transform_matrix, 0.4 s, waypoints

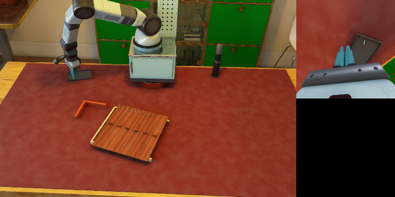R 50 -462 47, 1 0 -100, -74 -67 0, 6. Camera 1525 58 1129, -77 -4 -64, -5 100 -1
matrix: 0.672 -0.740 0.007 0.050 -0.740 -0.672 -0.002 -0.462 0.007 -0.004 -1.000 0.047; gripper: 0.006

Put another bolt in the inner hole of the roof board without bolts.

matrix: 0.951 -0.309 0.005 0.126 -0.309 -0.951 0.000 -0.429 0.005 -0.001 -1.000 0.057; gripper: 0.000
